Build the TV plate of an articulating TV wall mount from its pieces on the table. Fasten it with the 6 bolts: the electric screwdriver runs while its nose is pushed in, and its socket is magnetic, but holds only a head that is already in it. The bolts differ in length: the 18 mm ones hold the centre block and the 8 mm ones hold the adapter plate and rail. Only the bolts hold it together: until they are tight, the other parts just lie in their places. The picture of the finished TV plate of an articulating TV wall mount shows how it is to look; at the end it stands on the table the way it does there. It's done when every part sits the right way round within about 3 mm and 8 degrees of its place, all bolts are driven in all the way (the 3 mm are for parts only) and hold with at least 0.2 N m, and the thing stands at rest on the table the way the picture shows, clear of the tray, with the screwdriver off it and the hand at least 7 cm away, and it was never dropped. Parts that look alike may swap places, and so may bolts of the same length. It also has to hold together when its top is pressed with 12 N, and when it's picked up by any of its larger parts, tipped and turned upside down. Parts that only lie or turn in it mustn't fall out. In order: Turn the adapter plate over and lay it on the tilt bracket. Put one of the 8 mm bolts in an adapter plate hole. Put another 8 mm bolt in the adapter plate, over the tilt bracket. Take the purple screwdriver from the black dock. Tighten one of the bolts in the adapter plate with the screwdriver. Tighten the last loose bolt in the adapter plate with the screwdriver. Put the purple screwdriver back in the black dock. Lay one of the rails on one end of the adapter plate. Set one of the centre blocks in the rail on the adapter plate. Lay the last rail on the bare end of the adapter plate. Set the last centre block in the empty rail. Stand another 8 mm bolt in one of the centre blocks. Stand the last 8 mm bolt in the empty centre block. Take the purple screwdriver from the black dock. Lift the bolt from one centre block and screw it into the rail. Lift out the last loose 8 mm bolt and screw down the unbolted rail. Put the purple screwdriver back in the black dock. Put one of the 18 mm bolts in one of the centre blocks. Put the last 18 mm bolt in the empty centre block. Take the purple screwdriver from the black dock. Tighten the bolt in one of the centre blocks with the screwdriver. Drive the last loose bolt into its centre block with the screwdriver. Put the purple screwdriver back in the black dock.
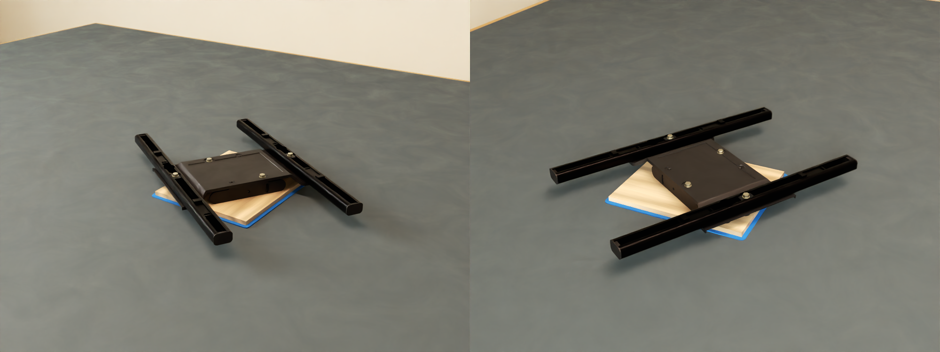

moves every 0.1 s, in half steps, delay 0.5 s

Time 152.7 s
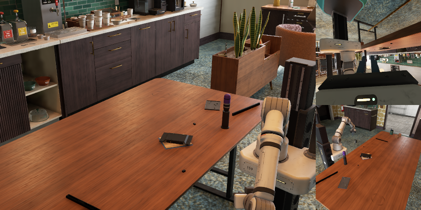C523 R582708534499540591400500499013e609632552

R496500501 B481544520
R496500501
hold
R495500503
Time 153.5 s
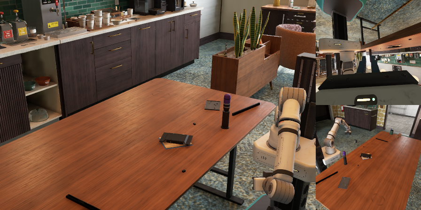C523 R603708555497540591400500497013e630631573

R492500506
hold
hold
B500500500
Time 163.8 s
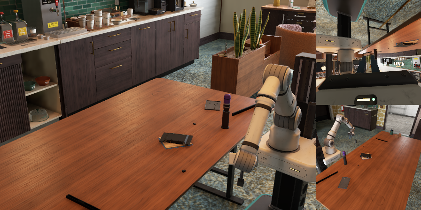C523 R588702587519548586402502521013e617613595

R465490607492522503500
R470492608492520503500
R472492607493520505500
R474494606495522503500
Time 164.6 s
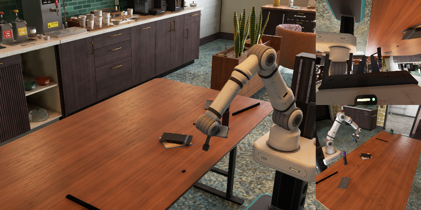C523 R573695632543558569414505550013e609601628

R476496609493522505500
R478498608495522506500
R479500607496522505500
R485504608496522505500
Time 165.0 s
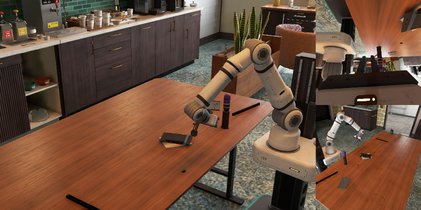C523 R568694654552562558423505563013e606599641

R491508606496524508500
R495512608496524508500
R497516609497522507500
R496518610497522507500
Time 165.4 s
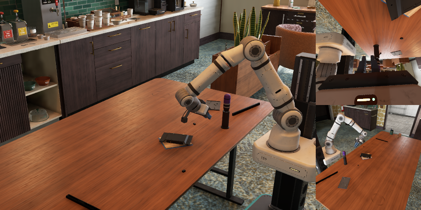C523 R564694674558566548433506574013e605599650

R499520610498522508500
R501518611498522508500
R503514610498522508500
R500514609498522508500
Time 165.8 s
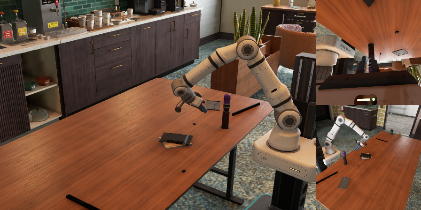C523 R562695696562570535446506584013e602602663

R501518611498524508500
R504522611498522508500
R511524611500522507500
R516530608500522507500
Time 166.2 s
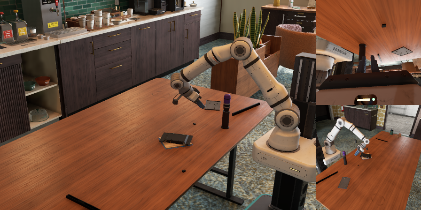C523 R563699718563574524460505591013e599606676

R517536605501522509500
R520536603503522508500
R522532602503522508500
R523532601503522508500
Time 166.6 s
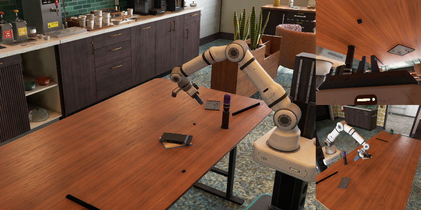C523 R564703743561578511477505597013e597615694

R522534599503520508500
R522536599503520508500
R523538601503522508500
R524536595503520505500
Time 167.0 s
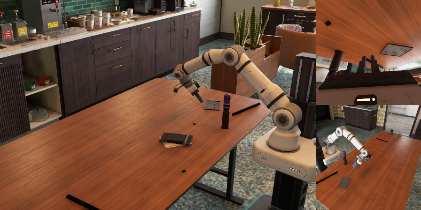C523 R567709762558581502491504599013e597623705

R520530586503518505500
R513526561503512505500
R510524539502508503500
R505520518
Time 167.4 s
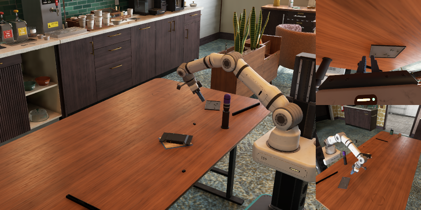C523 R572716782554584495506502600013e599637719

R500516507
R498510501
hold
hold
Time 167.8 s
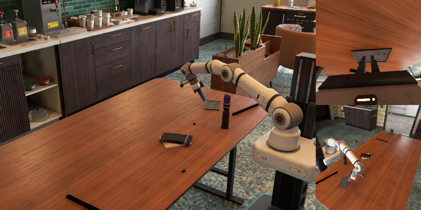C523 R577723800549586490519501598013e602657732

hold
hold
hold
hold
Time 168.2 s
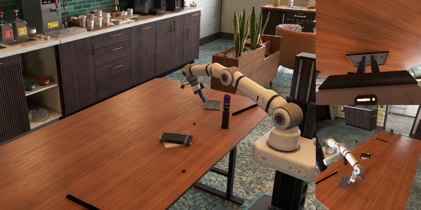C523 R577726802549586489520501598013e602660733

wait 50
R502500499
hold
hold
hold
hold
hold
hold
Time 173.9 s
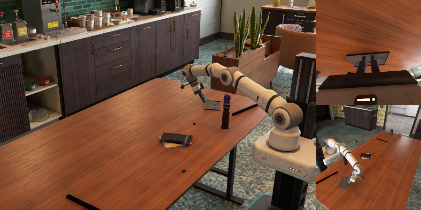C523 R578726801549586489520501598013e602659733

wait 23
R500500500500502500500
R502500499501504502500
R503500498501510504500
R507496493501518509500
R511498488504528512503
R515496483506538515500
R516498481508546519500
R515498480509548520495
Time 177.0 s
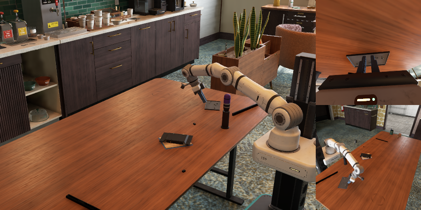C523 R578726801548587489522500598013e602659733

R517498479511548519500
R516496477511548516500
R514496478513548515500
R512496479515548514500
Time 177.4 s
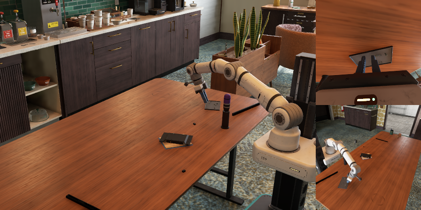C523 R580726798535592482546500589016e608648733

R514498478516548513500
R515498480518550512500
R515496480520548511500
R514496481520548508500
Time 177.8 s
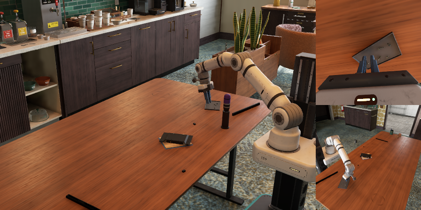C523 R583726794519596480570500571011e614638730

R513496484519548506500
R513496484521548505500
R513496484522548504500
R510498483518544502500
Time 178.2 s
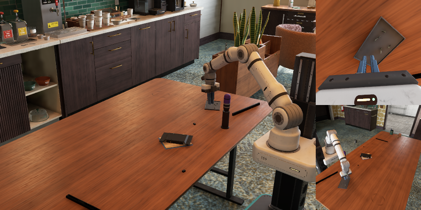C523 R586725790505599488590500543011e620625725

R509500484516538501500
R506506488512528499500
R504510492509518499500
R501516497
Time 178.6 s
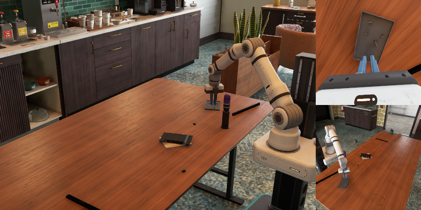C523 R589725786500600504600500507011e625613716

R502516499
R502512499
hold
hold
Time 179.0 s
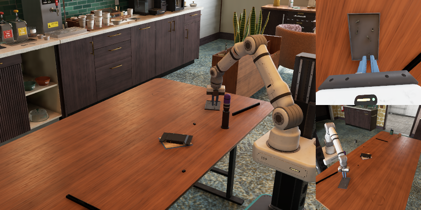C523 R590725783501599513599501487011e625610712

hold
hold
hold
hold
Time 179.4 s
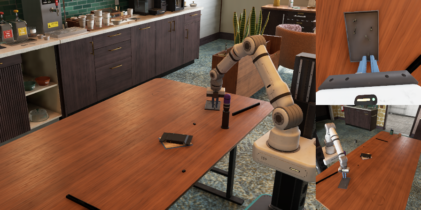C523 R590728783502599514599500485011e624611713

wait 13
R500502500
R500506500
R500508500
R500510500
R502508499
R502508499
R502506499500502500500
R500506500
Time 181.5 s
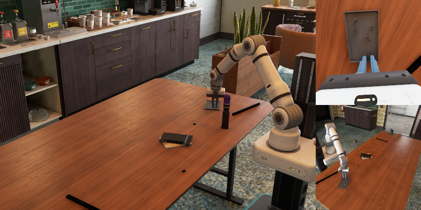C523 R590729783502599514599500485011e624611713

R500504500
hold
R500500500 B500500500
hold
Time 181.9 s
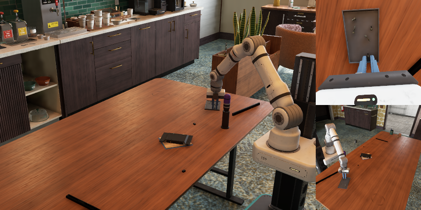C523 R591731783502599514599500485011e624612714

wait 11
R500500500500500500489
hold
hold
hold
hold
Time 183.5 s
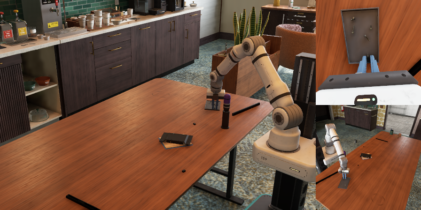C523 R591731783502599514599500484011e624612714

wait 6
R500498500
R500488500
R499478498
R495470489497498499500
R490470478493498500500
R478474457486498500500
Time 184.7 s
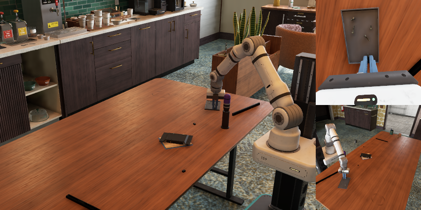C523 R591731783502599514599500484006e624612714

R467480438480496502500
R457482418474494501500
R454482405471494501500
R451480400468494500500
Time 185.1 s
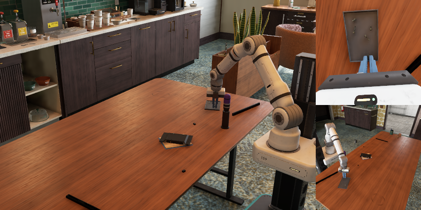C523 R590727782502599512599500485006e625610711

R449478402467494501500
R450476403467494501500
R450478403467494501500
R449480402468494500500
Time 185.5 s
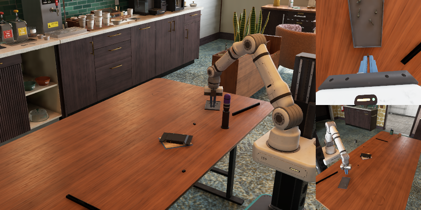C523 R583722769501600498599499488006e622607707

R446484401468494500500
R447484398467494498500
R448486400467494498500
R448490400467496498500
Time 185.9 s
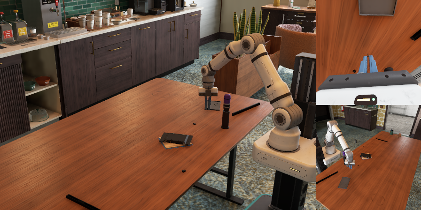C523 R573718749501597477600497492006e618607703

R446496404467496498500
R446500404466496497500
R447504403466496497500
R449506402467496498500
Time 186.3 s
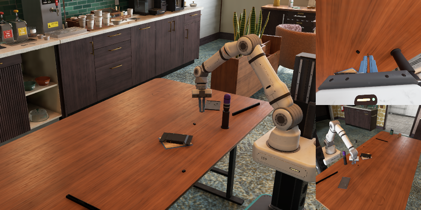C523 R562714729503590456600496497006e612608700

R447506403469496497500
R447506403468496496500
R449506402468496496500
R452506402468496496500
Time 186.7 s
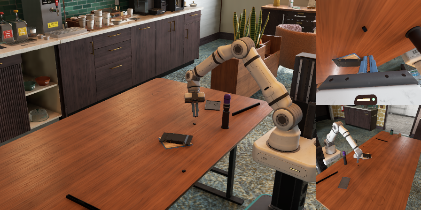C523 R550713710506578438600494502006e603613698

R454504405469496494500
R457504418472496495500
R464506430476498497500
R475514454483500497500
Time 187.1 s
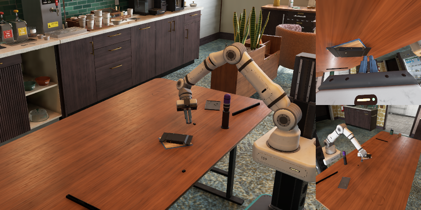C523 R541714693509565424600493506006e596618696

R485524471492500498500
R493524490
R498520497498500501500
hold
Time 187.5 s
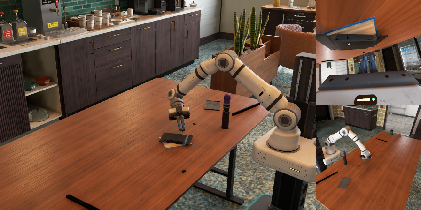C523 R530715673514545412599492512006e583629691

R498504501
hold
R500500500
hold
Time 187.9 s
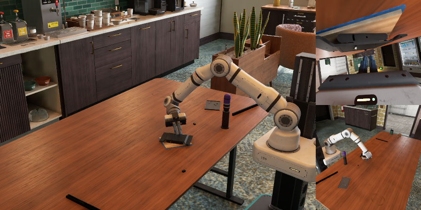C523 R527719667515540410599492512006e580633691

hold
hold
hold
hold
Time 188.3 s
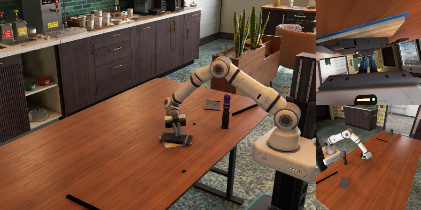C523 R527720668514540409599492512006e580634691

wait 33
R499502498
hold
R499504498
R497506499
R497508499
hold
R500504500
R500504500
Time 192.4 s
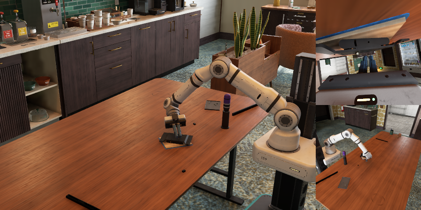C523 R527721667514540409599492512006e580634691

R500506500
hold
R500502500
hold
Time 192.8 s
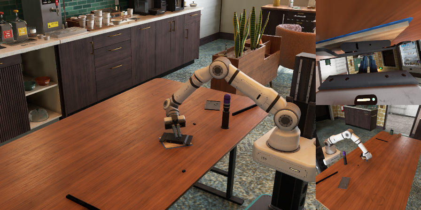C523 R527722667514540409599492512006e579635691

hold
hold
R500500500
hold
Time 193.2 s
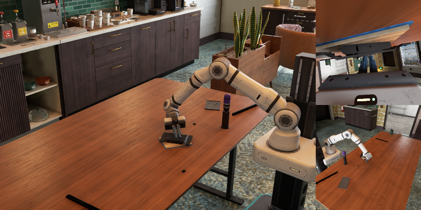C523 R527723667515540409599492512006e579635691

R500500500500500500515
R500500500500500500507
hold
hold
hold
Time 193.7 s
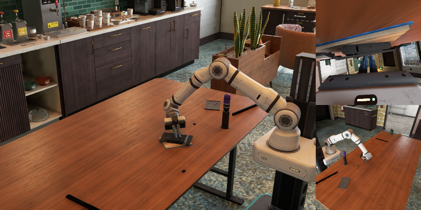C523 R527723667514540409599492512006e579635691

hold
hold
hold
hold
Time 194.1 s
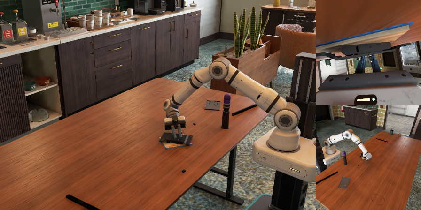C523 R527723667514540409599492512016e579635691

hold
hold
hold
hold
